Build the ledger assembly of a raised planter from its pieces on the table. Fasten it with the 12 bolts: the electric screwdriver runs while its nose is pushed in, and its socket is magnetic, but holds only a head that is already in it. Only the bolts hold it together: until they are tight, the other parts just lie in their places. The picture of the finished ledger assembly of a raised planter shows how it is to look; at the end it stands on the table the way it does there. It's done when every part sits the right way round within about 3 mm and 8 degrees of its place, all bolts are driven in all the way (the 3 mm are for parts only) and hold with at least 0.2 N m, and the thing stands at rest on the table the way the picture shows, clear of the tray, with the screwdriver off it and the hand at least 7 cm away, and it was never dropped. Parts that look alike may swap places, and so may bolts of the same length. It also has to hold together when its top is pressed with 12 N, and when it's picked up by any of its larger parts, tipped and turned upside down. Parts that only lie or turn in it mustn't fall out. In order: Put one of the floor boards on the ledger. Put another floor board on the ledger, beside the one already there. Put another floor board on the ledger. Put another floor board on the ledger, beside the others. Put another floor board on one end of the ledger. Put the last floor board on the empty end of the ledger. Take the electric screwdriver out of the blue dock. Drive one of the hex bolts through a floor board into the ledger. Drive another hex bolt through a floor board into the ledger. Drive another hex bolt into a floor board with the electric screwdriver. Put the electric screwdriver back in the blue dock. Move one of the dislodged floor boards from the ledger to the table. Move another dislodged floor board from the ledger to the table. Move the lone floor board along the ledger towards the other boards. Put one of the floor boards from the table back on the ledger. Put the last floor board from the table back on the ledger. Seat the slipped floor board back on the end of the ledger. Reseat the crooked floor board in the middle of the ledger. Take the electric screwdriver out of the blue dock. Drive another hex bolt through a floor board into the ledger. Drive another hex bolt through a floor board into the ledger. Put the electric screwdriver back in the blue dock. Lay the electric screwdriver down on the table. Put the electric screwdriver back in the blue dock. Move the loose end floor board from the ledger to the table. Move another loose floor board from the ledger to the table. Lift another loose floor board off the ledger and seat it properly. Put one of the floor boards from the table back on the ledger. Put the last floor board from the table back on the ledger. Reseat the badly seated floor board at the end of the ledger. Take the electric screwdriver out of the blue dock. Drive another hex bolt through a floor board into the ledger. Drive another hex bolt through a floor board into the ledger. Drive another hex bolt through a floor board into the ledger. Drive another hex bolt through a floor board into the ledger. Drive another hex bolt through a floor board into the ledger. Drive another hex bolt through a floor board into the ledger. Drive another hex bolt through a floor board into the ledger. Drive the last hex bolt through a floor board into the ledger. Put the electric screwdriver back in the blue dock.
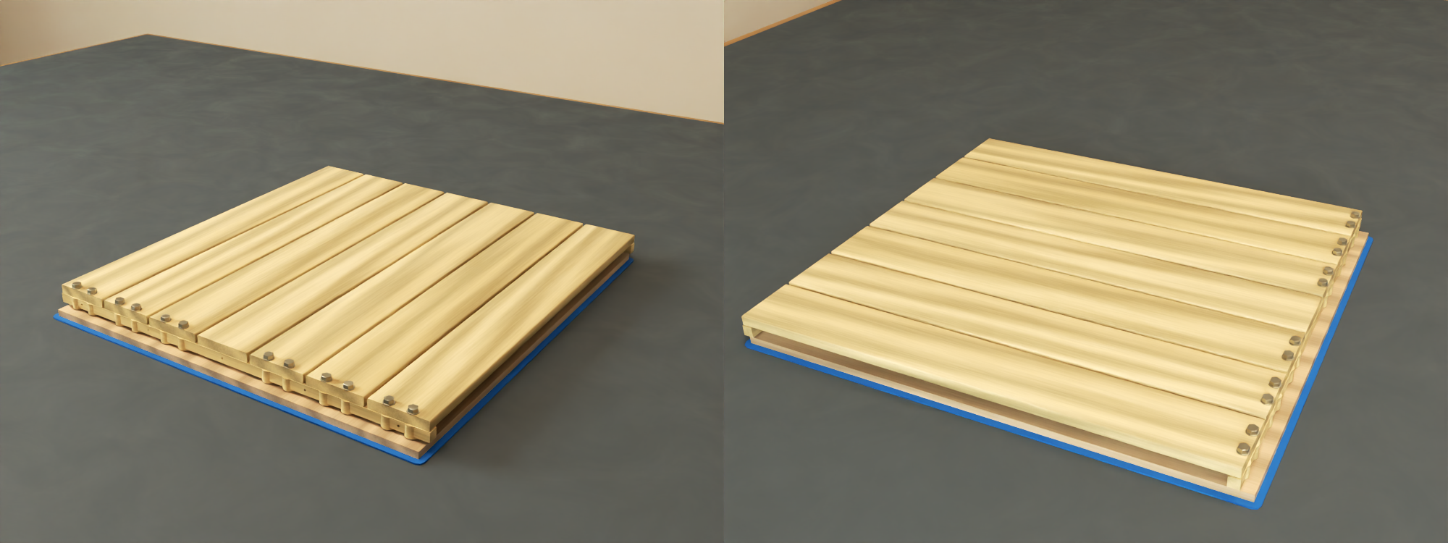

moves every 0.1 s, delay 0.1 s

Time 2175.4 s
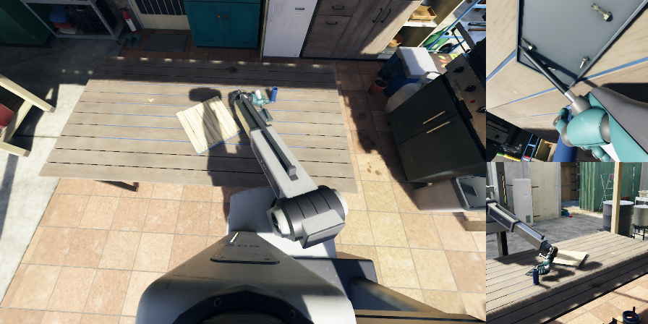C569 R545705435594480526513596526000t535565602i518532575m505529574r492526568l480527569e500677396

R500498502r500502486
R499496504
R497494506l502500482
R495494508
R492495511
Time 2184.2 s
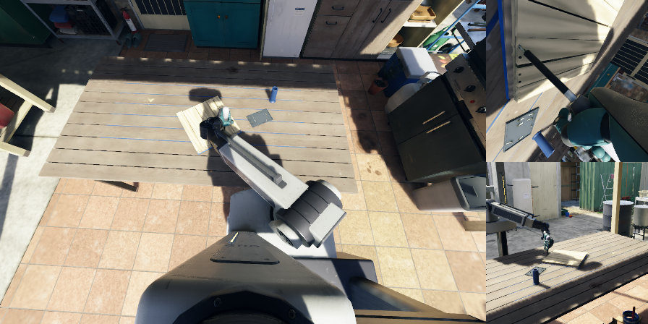C569 R491689385587532537452538579000t535566602i518532575m505529574r492526568l480527569e477650329

R501501501t499502499
R501501502
hold
R501500502
R502500502
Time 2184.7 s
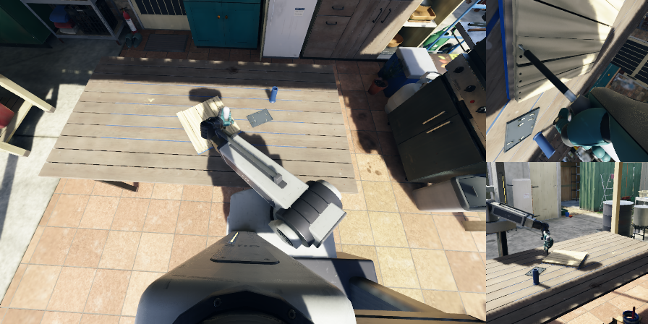C568 R488690392587533538451539578000t536565602i518532575m505529574r492526568l480527569e474651336

R502500502
R502500502
R500499501502501500500
R496495495507501497500r500502487
R493491488512500494500
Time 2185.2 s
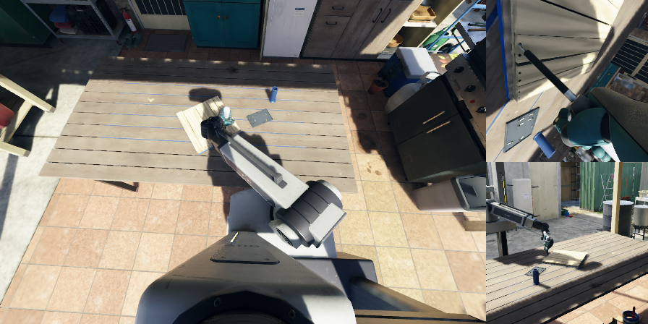C568 R488689392587531538452537580000t536565602i518532575m505529574r492526568l480527569e473652335

R492491485514500492500
R492493484514500493500
R492494486514500493500
R494495488511500494500
R497497494505500497500
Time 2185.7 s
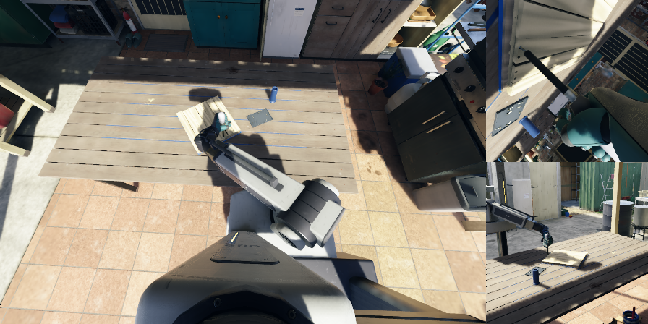C568 R483685384590509544456521587000t536565602i518532575m505529574r492526568l480527569e468660324

hold
R502500501
Rr499502486
R502501501
R502501501500500501500
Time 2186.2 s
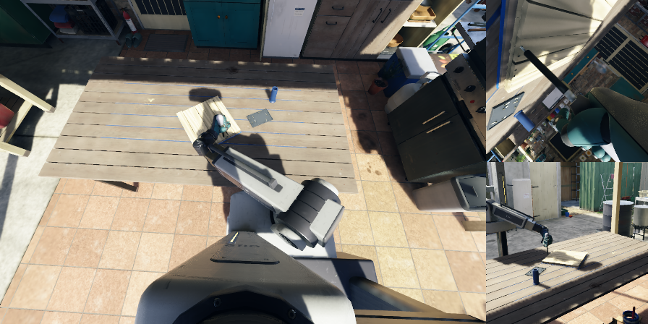C568 R483684383590506544456520588000t536565602i518532575m505529574r492526568l480527569e468661323

R502500501
hold
Rt498501499
hold
hold
hold
Rt499502499
hold
hold
Rr500502487
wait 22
Rt499503499
hold
Rr500502486
hold
hold
hold
hold
hold
hold
hold
Rt499502498
hold
hold
Rt499502499
hold
Rr499502486
hold
R501499501l502500482
hold
R502499501
R502500501
